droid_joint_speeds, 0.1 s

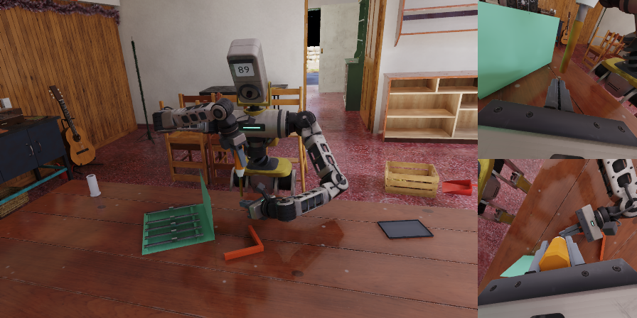R joints 106 17 -82 91 -61 94 123, 374 17 1004, -18 19 -97, 70 72 1, 33. L joints 44 28 -48 80 -56 88 -83, 386 22 838, -51 -83 -24, -85 52 0, 2. Torso joints 303. Base. Camera 1347 304 1417, -89 -27 -37, -26 96 -6

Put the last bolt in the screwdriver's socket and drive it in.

[-0.04, 0.04, -0.02, 0.05, -0.03, -0.03, -0.01, 0.79, 0.00, 0.00, 0.00, 0.00, 0.00, 0.00, 0.00, 1.00, 0.000, 0.000, 0.000, 0.00]
